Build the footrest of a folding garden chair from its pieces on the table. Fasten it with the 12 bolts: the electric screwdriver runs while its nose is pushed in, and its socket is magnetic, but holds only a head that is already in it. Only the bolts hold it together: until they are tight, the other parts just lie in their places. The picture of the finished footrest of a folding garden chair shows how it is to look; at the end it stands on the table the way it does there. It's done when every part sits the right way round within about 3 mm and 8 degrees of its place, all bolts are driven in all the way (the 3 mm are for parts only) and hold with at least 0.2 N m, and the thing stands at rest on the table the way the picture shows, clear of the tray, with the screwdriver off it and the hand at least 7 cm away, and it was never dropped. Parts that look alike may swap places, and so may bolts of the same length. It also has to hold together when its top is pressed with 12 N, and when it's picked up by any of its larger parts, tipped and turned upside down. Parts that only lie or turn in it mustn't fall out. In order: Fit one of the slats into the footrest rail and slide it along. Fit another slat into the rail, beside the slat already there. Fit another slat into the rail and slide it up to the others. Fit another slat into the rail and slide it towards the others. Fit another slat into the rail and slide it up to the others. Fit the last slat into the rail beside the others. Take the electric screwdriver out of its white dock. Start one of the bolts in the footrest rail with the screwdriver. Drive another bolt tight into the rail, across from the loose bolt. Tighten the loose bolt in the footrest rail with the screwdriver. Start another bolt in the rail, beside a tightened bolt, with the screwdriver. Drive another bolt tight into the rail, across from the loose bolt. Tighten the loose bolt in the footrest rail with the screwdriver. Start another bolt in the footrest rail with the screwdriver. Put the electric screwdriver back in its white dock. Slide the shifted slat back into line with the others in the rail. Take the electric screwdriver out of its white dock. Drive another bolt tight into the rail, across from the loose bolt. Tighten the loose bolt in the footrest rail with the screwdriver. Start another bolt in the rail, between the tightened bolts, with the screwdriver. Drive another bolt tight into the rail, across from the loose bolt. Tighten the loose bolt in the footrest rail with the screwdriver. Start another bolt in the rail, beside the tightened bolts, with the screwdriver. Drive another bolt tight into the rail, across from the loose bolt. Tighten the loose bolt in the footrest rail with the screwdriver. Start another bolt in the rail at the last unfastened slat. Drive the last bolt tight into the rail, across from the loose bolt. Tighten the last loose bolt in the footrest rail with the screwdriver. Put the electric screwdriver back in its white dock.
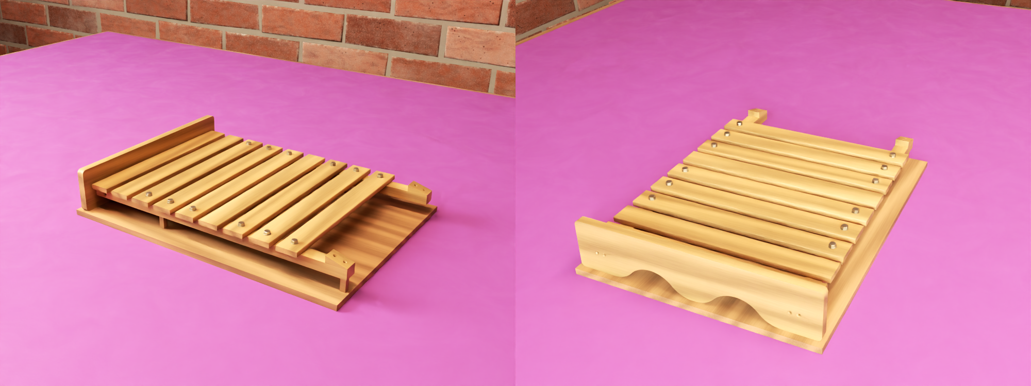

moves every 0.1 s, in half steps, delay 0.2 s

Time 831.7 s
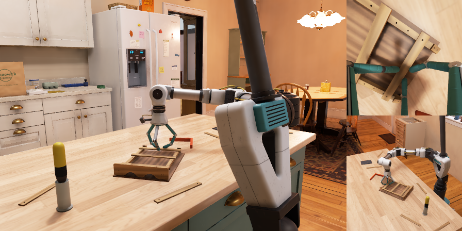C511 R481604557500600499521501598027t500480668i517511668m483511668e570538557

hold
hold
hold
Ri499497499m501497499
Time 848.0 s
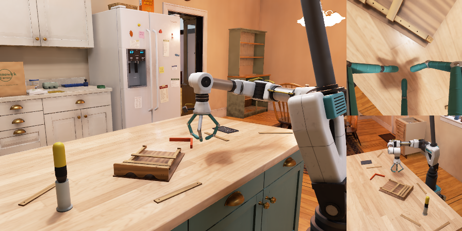C511 R531590547500600499524501597033t500477667i520512667m480512667e610532585

hold
hold
hold
hold
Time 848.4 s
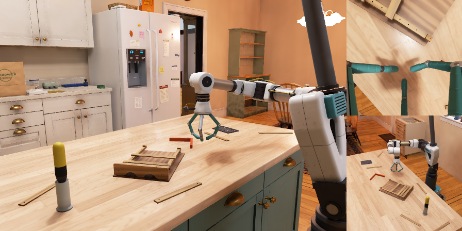C511 R531590547500600499524501597033t500477667i520512667m480512667e609532585

hold
hold
hold
hold
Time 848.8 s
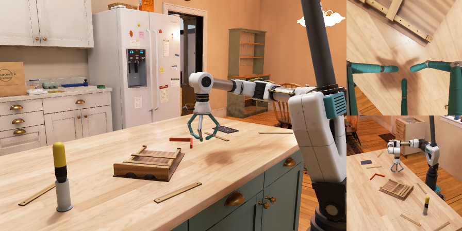C511 R531590547500600499524501597033t500477667i520512667m480512667e610532585

hold
hold
R514498507
R531502521
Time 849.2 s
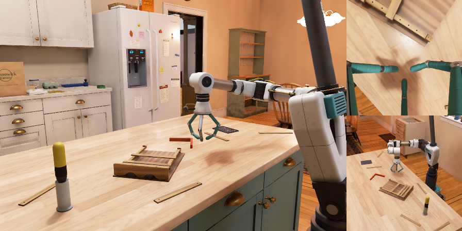C511 R531590547500600499524501597033t500477667i520512667m480512667e609532585

R555504542500498500500
R575506559500496500500
R590506573500496500500
R596506578502494499500t500499500i501500500m499500500
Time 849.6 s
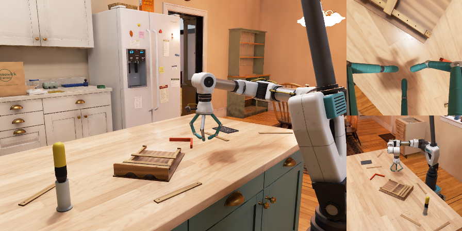C511 R535591550500600499524501597033t500477667i520512667m480512667e614533587

R599504581502494499500
R599502581502494499500
R598500579500494500500
R599498578t500499500m499501500
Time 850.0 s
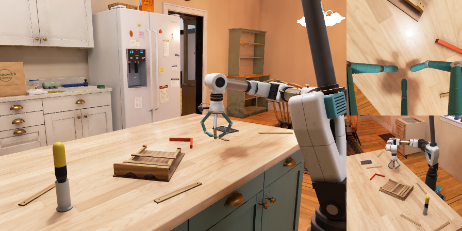C511 R551592563500600499521501598034t500476667i520512667m480511668e633534591

R599498578500494497500e618498496
R601496580500494497500
R599496581502494499500
R599498581502494499500i501500500
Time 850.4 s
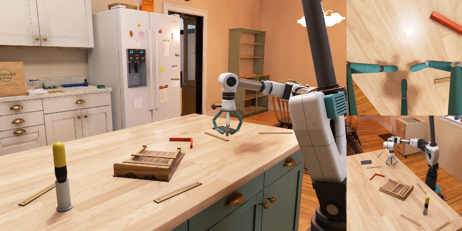C511 R569592579500600499517501598036t500475667i520512667m479512668e658535592

R598498582
R596496584502494499500
R596496584
R598496582500494500500
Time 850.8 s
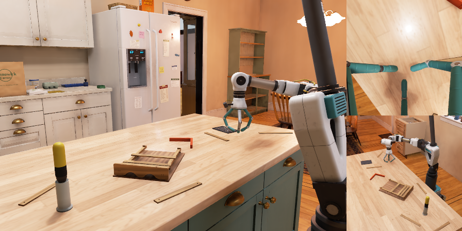C511 R586592593500600499514501599036t500475667i521512667m479512668e675535588

R598500579500494500500
R599500578500494500500
R598500579502494499500
R599496581502494499500
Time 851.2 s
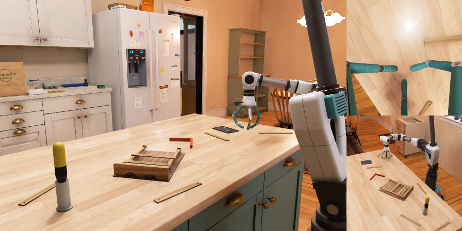C511 R603592607500600499511501599036t500475667i521512667m479512668e689535583

R599496581502494499500
R601498580502494499500
R601502577
R598504577502494499500
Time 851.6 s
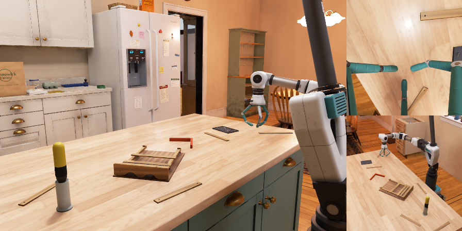C511 R617592620500600499508501600036t500475667i521512667m479512668e695534579

R594510575
R588516572502494499500
R582526567
R575532562
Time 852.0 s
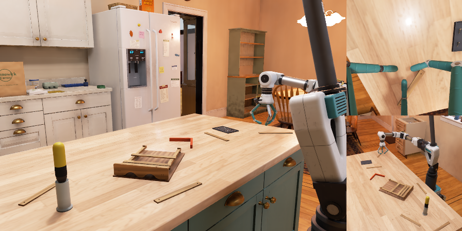C511 R636594635500600499504501600036t500475667i521512667m479512668e702534575

R571538558503498500500
R567542556
R558538545
R542532533502498499500
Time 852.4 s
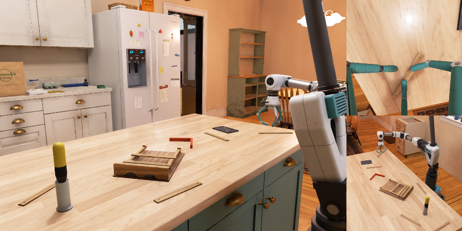C511 R648600646500600499502501600036t500475667i521512667m479512668e703535574

R524520519
hold
hold
hold
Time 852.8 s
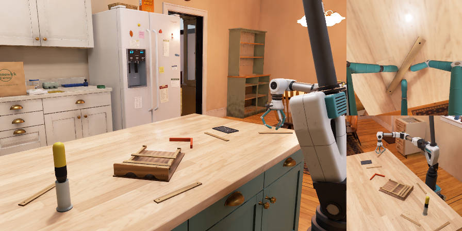C511 R655606652500600499501501600036t500475667i521512667m479512668e703536575

R500496497
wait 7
R500498497
R500502497
R500506500
R500510500
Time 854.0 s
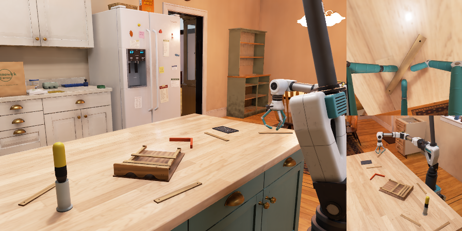C511 R656606652501600500501500600036t500475667i521512667m479512668e703536574

R500510500
R499512498498500501500
R499510498
R500510497
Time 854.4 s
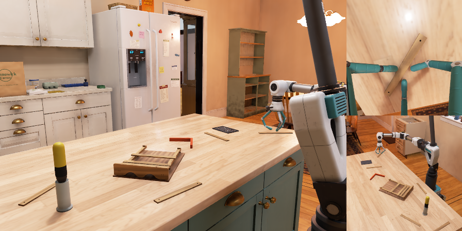C511 R656608652501600500501500600036t500475667i521512667m479512668e702536575

R500510497
R500508497
R500508497
R499508498
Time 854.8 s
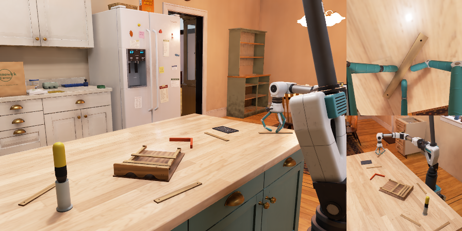C511 R656610652500600499501501600036t500475667i521512667m479512668e702536575

R502508499
R500508497
R500496497
hold
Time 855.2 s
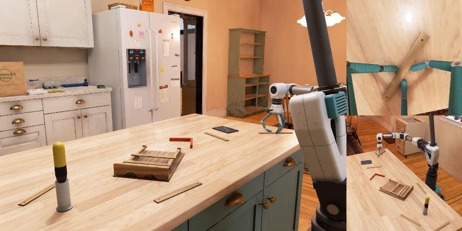C511 R656612653500600499501501600036t500475667i521512667m479512668e702537575

Rt500499501
Rt500499501
hold
Rt500499501
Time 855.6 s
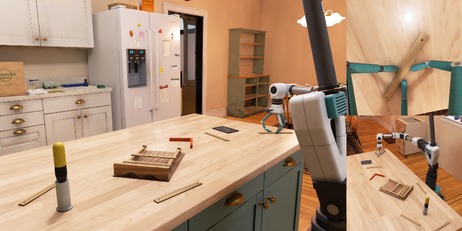C511 R656612653500600499501501600036t500475667i521512667m479513667e702537575

hold
Rt500502500i498499500m502499500
Rt500505500i496498500m504497500
Rt500505500i496498500m504497500
Rt500505500i496498500m504497500
Rt500499500i496497500m504497500
R500500497t500502498i498498498m503498498
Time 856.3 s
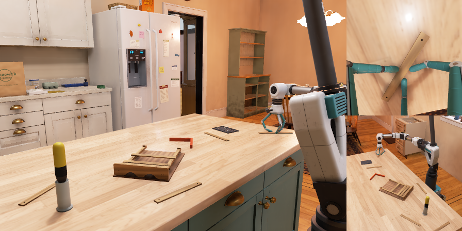C511 R656612653500600499501501600029t500479668i518511667m482511668e702537575

R500502497t500505497i497497497m504497497
R500502497i498498498m502498498
Rm502497499
R500502497t500504499i498497499
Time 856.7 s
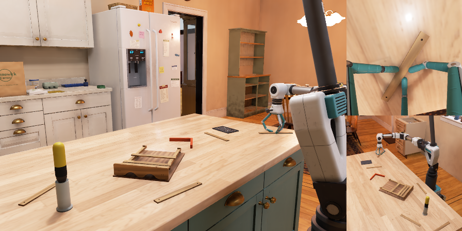C511 R656612653500600499501501600025t500480666i515510666m485510666e702537575

hold
Rm501496499
R499504498i498496499
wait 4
Ri499496499
hold
hold
hold
Re496518501
R500502497
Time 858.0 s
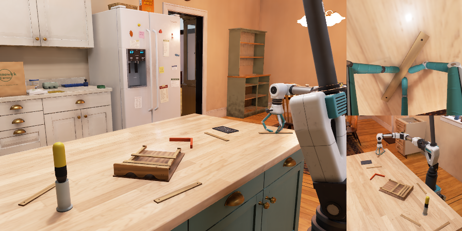C511 R656612653500600499501501600024t500480666i515510666m485510666e702537575

R500494497m500496499
R500486497
R500476497
R500462497i498498499m503498499
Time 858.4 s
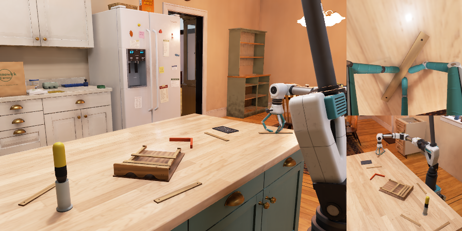C511 R656612653500600499501501600024t500480666i515509666m485510666e702538575

R500442497
R497426497
R499416496t500504498i498498499
R499418496
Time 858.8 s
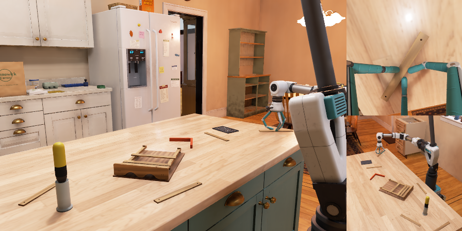C511 R656607653500600499501501600022t500481667i514509666m486509666e702538575

R499432496
R500450497t500504499
hold
R500486497
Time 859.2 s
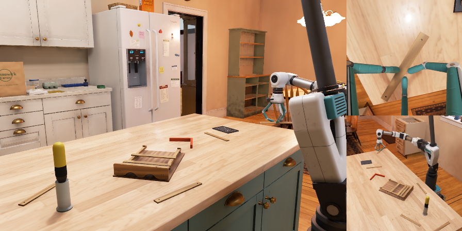C511 R656593653500600499501501600021t500481667i513509666m487509666e701536576

hold
hold
hold
hold
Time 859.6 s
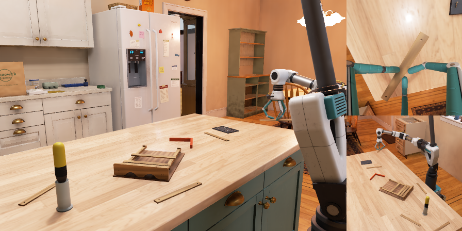C511 R656591653500600499501501600021t500481667i513509666m487509666e700536576

B502500500
B512501500
B527502500
B539503500
B541503500
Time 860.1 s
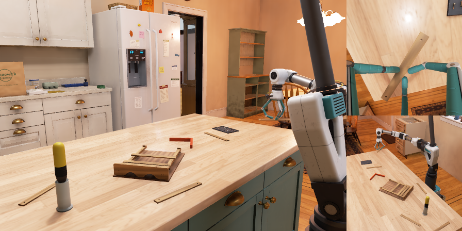C511 R652591656500600499501501600021t500481667i513509666m487509666e696536580

B533502499
B518501500
hold
hold
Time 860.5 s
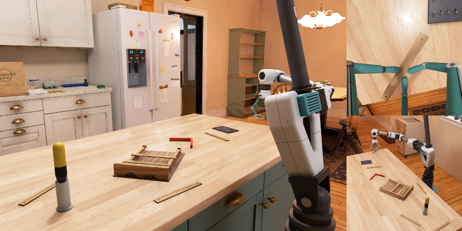C511 R641591665500600499501501600021t500481667i513509666m487509666e687536588

hold
hold
hold
hold
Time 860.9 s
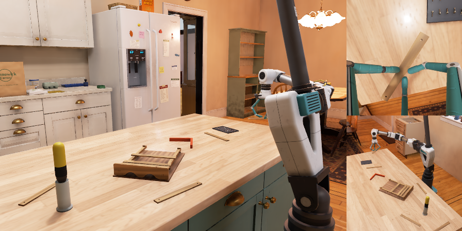C511 R641591665500600499501501600021t500481667i513509666m487509666e686536589

hold
hold
hold
hold
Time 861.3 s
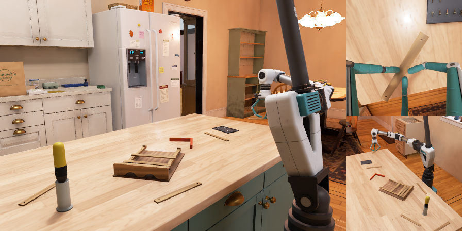C511 R641591665500600499501501600021t500481667i513509666m487509666e686536589

hold
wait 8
R499496496
R485496486
R468494475
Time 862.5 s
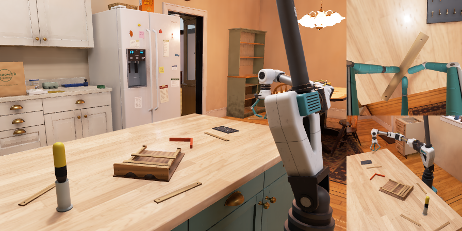C511 R641591665500600499501501600021t500481667i513509666m487509666e686536589

R439490457500502500500
R415488441500504500500
R397486430500504500500
R392486427500504500500
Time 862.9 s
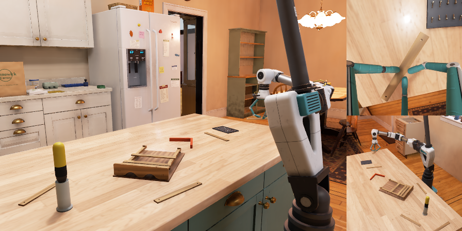C511 R635590661500600499502501600021t500481667i513509666m487509666e686536589

R392486424500504500500
R394486423498504501500
R392490421498506501500
R391494423
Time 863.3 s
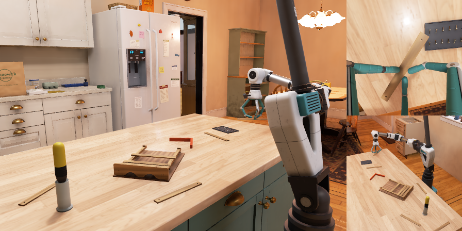C511 R617589649501600500504500600021t500481667i513509666m487509666e681538591

R391498423500506500500
R389500424e441512527
R391500423500506500500
R391498423
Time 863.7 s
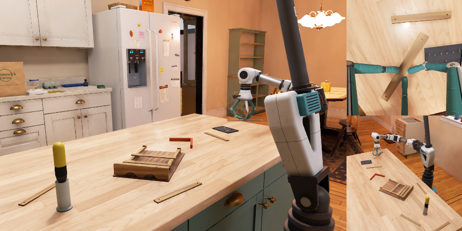C511 R599588636500600500508500600021t500481667i513509666m487509666e673540596

R391498423498504501500
R389498424498504501500e417510527
R389498424498506501500e416498525
R389496424e413488522
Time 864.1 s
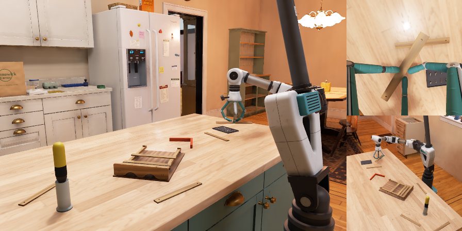C511 R582588625501600500510500600021t500481667i513509666m487509666e663541600

R389496424498506501500e409482518
R391496423
R391498423501506502500e403478510
R389500424
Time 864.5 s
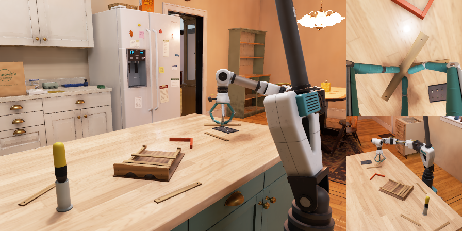C511 R561589612500600499513501599021t500481667i513509666m487509666e644539604

R390498428501506502500e396482502
R392498430
R391498433498506501500
R392498430
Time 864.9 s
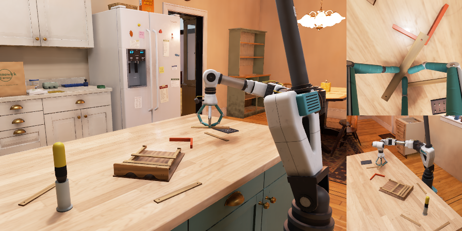C511 R543589599500600499516501599021t500481667i513509666m487509666e626536605

R392500427500506500500e389490479
R392502424e393476474
R392500424501506502500
R391498423
